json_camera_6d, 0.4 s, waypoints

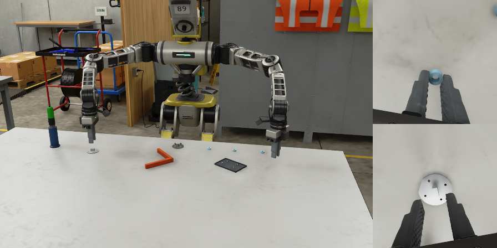R -436 70 1734, 0 94 33, -3 33 -94, 30. L 378 128 1592, -1 94 35, 67 -25 69, 17. Base. Camera 697, -1 -94 -33
{"right": {"position": [-0.436, 0.070, 1.734], "rotation": [1.000, 0.005, -0.027, -0.027, 0.333, -0.943], "gripper": 0.030}, "left": {"position": [0.378, 0.128, 1.592], "rotation": [-0.738, -0.238, 0.632, 0.675, -0.251, 0.694], "gripper": 0.017}, "base": [0.000, 0.000, 0.000]}

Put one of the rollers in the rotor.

{"right": {"position": [-0.435, 0.070, 1.734], "rotation": [1.000, 0.005, -0.027, -0.027, 0.333, -0.943], "gripper": 0.030}, "left": {"position": [0.239, 0.108, 1.653], "rotation": [-0.726, -0.393, 0.564, 0.675, -0.250, 0.694], "gripper": 0.000}, "base": [0.000, 0.000, 0.000]}
